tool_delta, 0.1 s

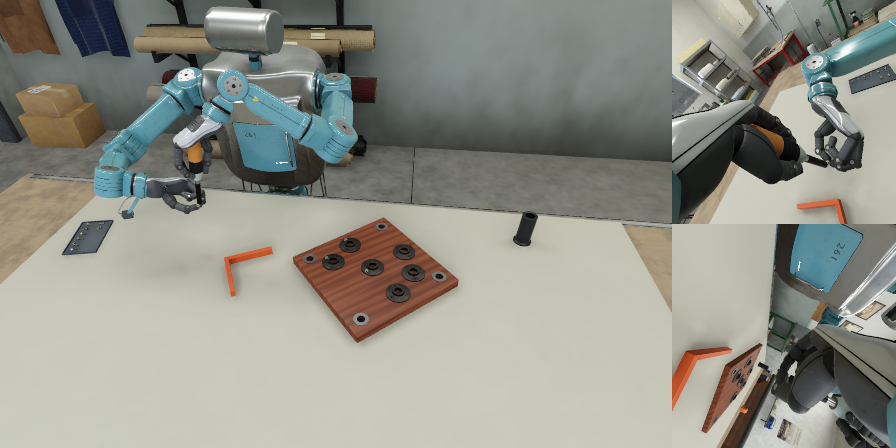R -369 626 852, 80 37 -48, 51 0 86, 0, tips 18 40 106, 19 54 107, 7 45 64. L -354 511 845, -11 99 -6, 78 13 61, 21, tips 15 -22 125, 25 -59 126, 6 -57 126. Base. Camera 1550, -2 63 78, 100 3 0

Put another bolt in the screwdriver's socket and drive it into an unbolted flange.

R500500500t500503499i501496498m500500500 L503497500500500497485t501486497i498508497m500504498
